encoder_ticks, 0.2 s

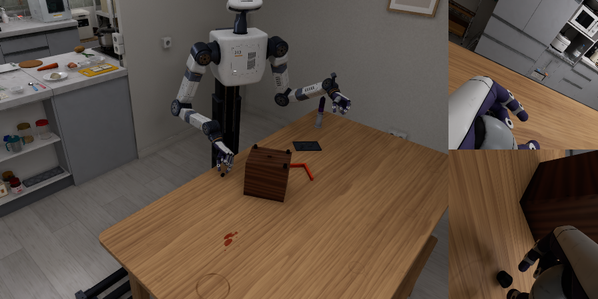R joints -13 19 -7 113 15 -47 -49, 477 -251 36, 46 -39 -80, 64 77 0, 14, tips 15 27 124, 15 67 125, 6 44 74, -10 41 65, -21 39 58. L joints -7 15 37 119 62 -60 40, 498 381 270, 60 -72 -34, -77 -64 0, 15, tips 15 -26 124, 15 -68 125, 6 -44 74, -10 -40 66, -21 -39 59. Torso joints 759. Base. Camera 1826 -804 1065, -78 32 -53, 37 93 2
1904,2264,1968,3334,2216,1511,1495,14,15,27,124,15,67,125,6,44,74,-10,41,65,-21,39,58,1971,2217,2472,3401,2757,1369,2502,15,15,-26,124,15,-68,125,6,-44,74,-10,-40,66,-21,-39,59,759,0,0,2048

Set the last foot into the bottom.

1873,2232,1963,3315,2131,1601,1481,14,15,26,124,15,67,125,6,44,74,-10,41,66,-21,39,60,1971,2217,2471,3401,2757,1369,2502,15,15,-26,124,15,-69,125,6,-44,74,-10,-40,66,-21,-39,59,759,0,0,2048
